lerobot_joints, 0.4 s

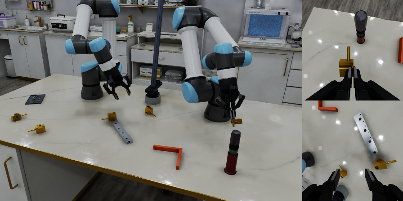R joints 25 -3 121 119 67 4, 354 -35 181, -16 36 -92, 33 -86 -39, 59. L joints -36 -31 145 137 93 -18, 397 509 190, 29 26 -92, 34 -93 -16, 4. Camera 1453 545 674, -86 -33 -39, -36 93 1
{"right_j1.pos": 24.6, "right_j2.pos": -2.5, "right_j3.pos": 120.9, "right_j4.pos": 118.7, "right_j5.pos": 67.1, "right_j6.pos": 3.7, "right_grip.pos": 69, "left_j1.pos": -35.6, "left_j2.pos": -31.3, "left_j3.pos": 144.6, "left_j4.pos": 136.5, "left_j5.pos": 92.5, "left_j6.pos": -18.0, "left_grip.pos": 4}

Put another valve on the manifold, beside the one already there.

{"right_j1.pos": 23.7, "right_j2.pos": -2.4, "right_j3.pos": 119.7, "right_j4.pos": 117.7, "right_j5.pos": 63.0, "right_j6.pos": 7.0, "right_grip.pos": 75, "left_j1.pos": -28.2, "left_j2.pos": -33.8, "left_j3.pos": 145.2, "left_j4.pos": 137.7, "left_j5.pos": 96.6, "left_j6.pos": -28.4, "left_grip.pos": 0}
